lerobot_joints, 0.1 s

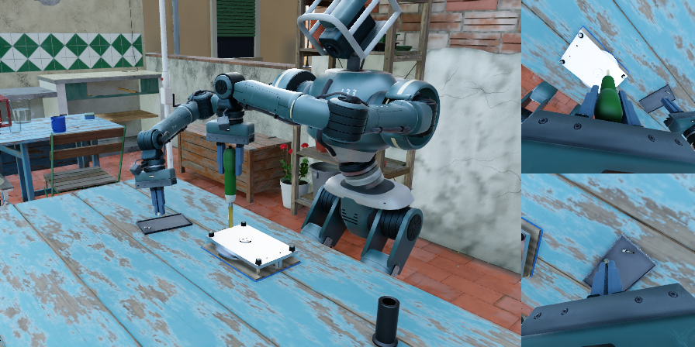R joints 78 56 -91 85 -84 69 -14, 512 -297 57, 5 24 -97, 65 -74 -15, 3. L joints 95 7 -82 84 -87 100 -73, 445 -36 233, 1 1 -100, 49 -87 0, 34. Torso joints 347. Base. Camera 1112 856 567, -62 -72 -30, -76 65 1
{"right_j1.pos": 78.1, "right_j2.pos": 55.7, "right_j3.pos": -91.5, "right_j4.pos": 84.5, "right_j5.pos": -84.3, "right_j6.pos": 69.3, "right_j7.pos": -14.3, "right_grip.pos": 3, "left_j1.pos": 94.6, "left_j2.pos": 6.9, "left_j3.pos": -81.5, "left_j4.pos": 83.8, "left_j5.pos": -87.2, "left_j6.pos": 99.6, "left_j7.pos": -73.2, "left_grip.pos": 31, "t1.pos": 347.4, "forward.pos": 0.0, "left.pos": 0.0, "turn_left.pos": 0.0}

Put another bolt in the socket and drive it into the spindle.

{"right_j1.pos": 70.8, "right_j2.pos": 57.0, "right_j3.pos": -84.2, "right_j4.pos": 85.3, "right_j5.pos": -71.0, "right_j6.pos": 60.5, "right_j7.pos": -32.5, "right_grip.pos": 0, "left_j1.pos": 97.4, "left_j2.pos": 1.5, "left_j3.pos": -80.9, "left_j4.pos": 69.5, "left_j5.pos": -87.3, "left_j6.pos": 101.1, "left_j7.pos": -81.7, "left_grip.pos": 0, "t1.pos": 347.5, "forward.pos": 0.0, "left.pos": 0.0, "turn_left.pos": 0.0}
